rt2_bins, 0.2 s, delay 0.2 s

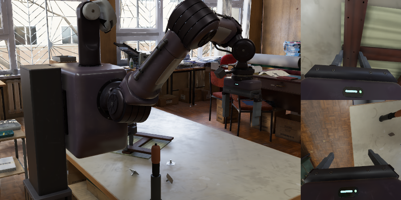R 410 -324 381, 0 0 -100, 0 100 0, 110. L 443 462 38, 0 1 -100, 85 52 0, 48. Base. Camera -362 -1010 651, 53 82 -21, 84 -54 0

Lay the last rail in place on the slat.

0 128 128 128 128 128 128 0 128 128 126 128 128 128 168 128 128 128
